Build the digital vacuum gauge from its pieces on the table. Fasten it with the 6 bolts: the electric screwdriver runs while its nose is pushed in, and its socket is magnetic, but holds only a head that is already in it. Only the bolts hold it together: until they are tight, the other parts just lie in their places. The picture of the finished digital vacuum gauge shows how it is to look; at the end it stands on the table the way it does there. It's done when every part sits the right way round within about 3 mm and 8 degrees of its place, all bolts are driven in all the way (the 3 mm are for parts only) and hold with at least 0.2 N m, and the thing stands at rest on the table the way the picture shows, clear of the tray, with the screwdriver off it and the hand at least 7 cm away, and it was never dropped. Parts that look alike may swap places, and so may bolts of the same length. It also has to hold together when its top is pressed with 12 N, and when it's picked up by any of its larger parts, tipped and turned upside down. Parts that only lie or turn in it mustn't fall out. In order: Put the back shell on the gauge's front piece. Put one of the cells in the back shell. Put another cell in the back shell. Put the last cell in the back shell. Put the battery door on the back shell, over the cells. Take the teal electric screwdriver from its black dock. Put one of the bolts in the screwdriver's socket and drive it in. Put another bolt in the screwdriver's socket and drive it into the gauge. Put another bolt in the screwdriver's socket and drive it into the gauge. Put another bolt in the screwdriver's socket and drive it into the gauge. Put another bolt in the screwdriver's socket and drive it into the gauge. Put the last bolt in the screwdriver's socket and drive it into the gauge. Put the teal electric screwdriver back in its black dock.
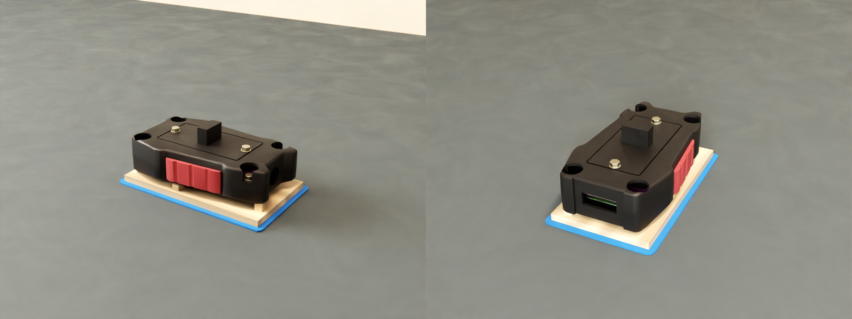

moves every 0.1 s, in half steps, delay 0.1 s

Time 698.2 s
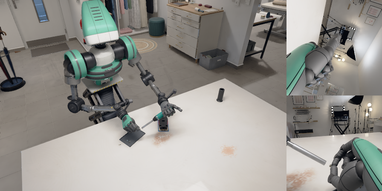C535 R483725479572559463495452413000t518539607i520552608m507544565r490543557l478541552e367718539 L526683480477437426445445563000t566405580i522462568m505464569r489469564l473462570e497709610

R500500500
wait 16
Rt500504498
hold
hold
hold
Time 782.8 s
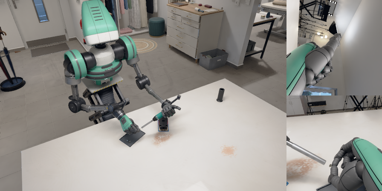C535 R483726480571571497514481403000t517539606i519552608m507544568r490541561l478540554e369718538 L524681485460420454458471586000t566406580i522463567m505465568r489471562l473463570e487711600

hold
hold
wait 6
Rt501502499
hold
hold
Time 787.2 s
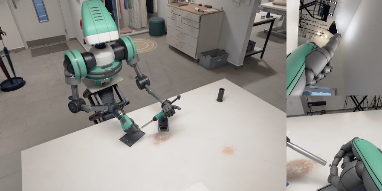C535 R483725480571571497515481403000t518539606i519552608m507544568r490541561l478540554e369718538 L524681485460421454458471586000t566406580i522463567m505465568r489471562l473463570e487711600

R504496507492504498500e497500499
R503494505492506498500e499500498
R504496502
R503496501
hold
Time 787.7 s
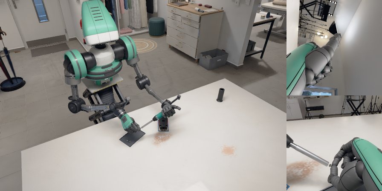C535 R484724480571570491511476404000t518539606i519552608m507544568r490541561l478540554e369718538 L524681485460421454458471586000t566406580i522463567m505465568r489471562l473463570e487711600

Rt499502499
R501498502
hold
Rt500502499
hold
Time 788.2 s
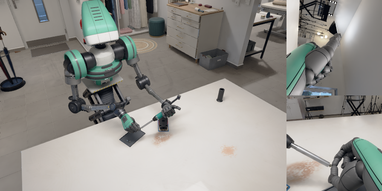C535 R484724481571570491511476404000t517539606i519552608m507544568r490541561l478540554e369718538 L524681485460421454458471586000t566406580i522463567m505465568r489471562l473463570e487711600

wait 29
Ri500498499
hold
hold
hold
hold
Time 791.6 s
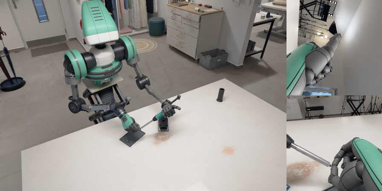C535 R484724481571570491511476404000t517539606i519552608m507544568r490541561l478540554e369718538 L524681485460421454458471586000t566406580i522463567m505465568r489471562l473463570e487711600

R500498500t501504498i501497498r499501499
R502496499m500500498r499501498l500501499
hold
R502498499i500496498m500500498r500500498l500501498
hold
R503498501m500500499r500501499
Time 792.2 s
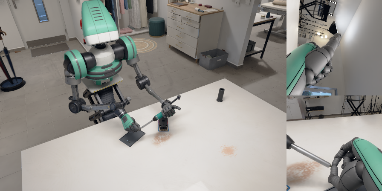C535 R485724480571570491511476404000t518540606i519552608m507544565r490542558l478541552e370718538 L524681485460421454457472586000t566406580i522463567m505465568r489471562l473463570e487711600

hold
hold
hold
R498500501
hold
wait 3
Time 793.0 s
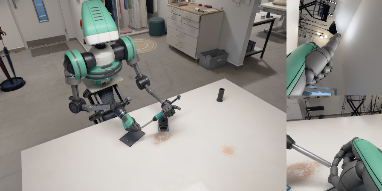C535 R485724480571570491511476404000t518539606i519552608m507544565r490543558l478541552e370718538 L524681485460420454457472586000t566406580i522463567m505465568r489471562l473463570e487711600

hold
R500498500
hold
R501498502
hold
R501498502
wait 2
R497500499
R494502499
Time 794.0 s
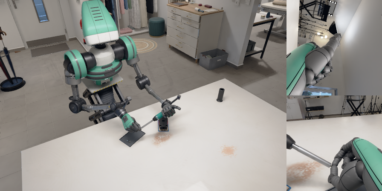C535 R485724480571570491511476404000t518539606i519552608m507544565r490543558l478541552e370718538 L524681485460421454457472586000t566406580i522463567m505465568r489471562l473463570e487711600

R492504498
R490506499
R487506498
R487506498
R490504499t500504498
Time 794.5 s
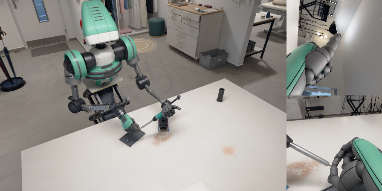C535 R483725480571570491511476404000t518540606i519550607m507544565r490543558l478541552e368718538 L524681485461420454458472586000t566406580i522463566m505465567r489471562l473463570e487711600

R496502500t500504498
hold
Ri501497498
hold
hold
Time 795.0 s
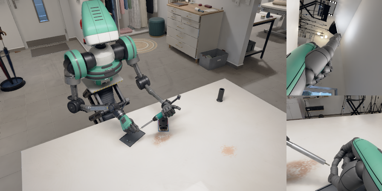C535 R482726480571570491511476404000t518540606i520550607m507544565r490543558l478541552e367718538 L524681485460421454458471586000t566406580i522463567m505465567r489471562l473463570e487711600

hold
hold
hold
hold
hold
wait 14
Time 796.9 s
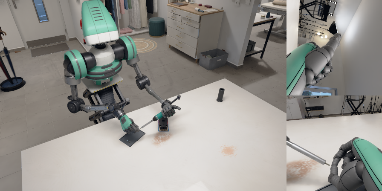C535 R482726480571570491511476404000t518540606i520550607m507544565r490543558l478541552e367718538 L524681485460421454458471586000t566406580i522463567m505465567r489471562l473463570e487711600

hold
hold
hold
hold
hold
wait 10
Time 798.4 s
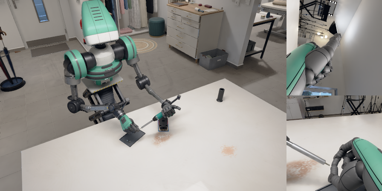C535 R482726480571570491511476404000t518540606i520550607m507544565r490543558l478541552e367718538 L524681485460421454458471586000t566406580i522463567m505465567r489471562l473463570e487711600

hold
hold
hold
hold
hold
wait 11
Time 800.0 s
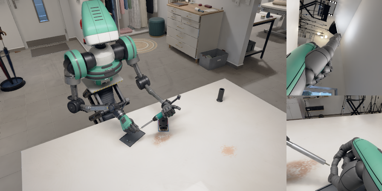C535 R482726480571570491511476404000t518540606i520550607m507544565r490543558l478541552e367718538 L524681485460421454458471586000t566406580i522463567m505465567r489471562l473463570e487711600

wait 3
Rt500503499i500498499m500500501r500499500l501500501 L497490507501498494500
Rt500498499i499503500m500500504r500500502l500500502 L494478518506494487500
Rt500494500i499509501m500500506r500498506l501498505 L493462530511490477500e530502557
Rt500493501i499510501m499500506r500499504l500499503 L489450540517486466500
R500498500498496501500t500495501m500500502 L482444544520484460500
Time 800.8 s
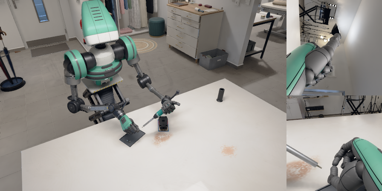C535 R482726480571570491511476404000t518536606i519558608m506544571r490541562l479540556e367718538 L522675490452431446448473581000t566406580i522463566m505465567r489471562l473463570e492711610

R499494498498488504500i499503500m500500504r500500502l500500502 L477446547520482457500
R494490494497478507500 L473454545520484457500
R493484493497470507500r500500502e461470425 L472464543519484458500
R492482491498466508500r500500502l500500501 L472478538519484458500
R495482491497464511500 L473488536519484455500
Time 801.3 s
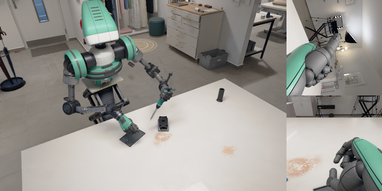C535 R481723479568573503531475408004t518533607i518561608m507544574r490541565l478540558e360712525 L515666500442463428428483567000t566406580i522463566m505465568r489471562l473463570e513696633

R495482491497462511500r500499501 L475500532519484455500e587358554
R495482491496462509500l501499501 L478512532519484458500
R492482491496462509500 L481522526519484462500
R493480493497462511500 L488526519516488469500
R495482491497462511500 L495530510511492479500
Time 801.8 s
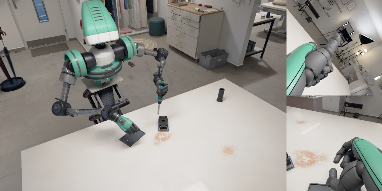C535 R480720478556580521562477425004t518533607i518561608m507544574r490540566l479539560e355698505 L510671507446496416416501554000t566405580i522463566m505465567r489471562l473463570e527669642

R495482491497462511500 L496530505
R495482491496462509500 L496520500
R496482493496462509500 L497508499
R497482495496464509500
R497482495498468508500
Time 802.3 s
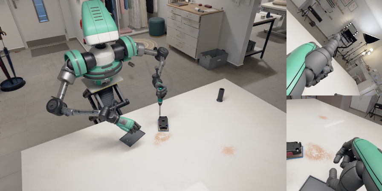C535 R478716476540585535584481450004t518533607i518561608m507544574r490540566l479539560e357687495 L509676507447499415415503553000t566405580i522463566m505465567r489471562l473463570e527670642

R498486497500474507500
R498490497499480506500
hold
hold
R498498501500500500500
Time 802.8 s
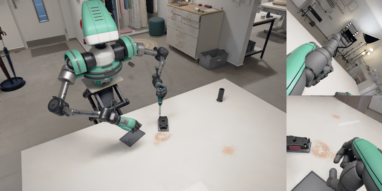C535 R478714476531587539591484463004t518533607i518561608m507544574r490540566l479539560e361685493 L509676507447499415415503553000t566405580i522463566m505465567r489471562l473463570e527670642

hold
hold
hold
hold
hold
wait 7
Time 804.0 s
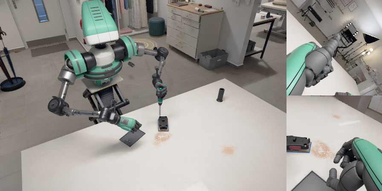C535 R477714476531587539591484463004t518533607i518561608m507544574r490540566l479539560e361685493 L509676507447499415415503553000t566405580i522463566m505465567r489471562l473463570e527670642

hold
hold
hold
hold
hold
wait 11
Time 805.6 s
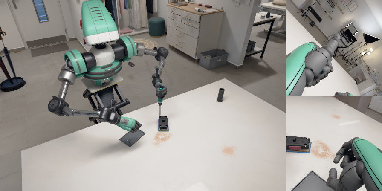C535 R477714476531587539591484463004t518533607i518561608m507544574r490540566l479539560e361685493 L509676507447499415415503553000t566405580i522463566m505465567r489471562l473463570e527670642

hold
hold
hold
hold
hold
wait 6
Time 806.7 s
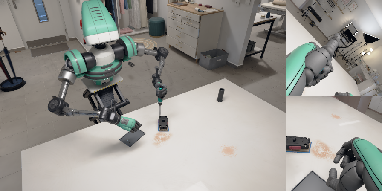C535 R477714476531587539591484463004t518533607i518561608m507544574r490540566l479539560e361685493 L509676507447499415415503553000t566405580i522463566m505465567r489471562l473463570e527670642

hold
hold
hold
hold
hold
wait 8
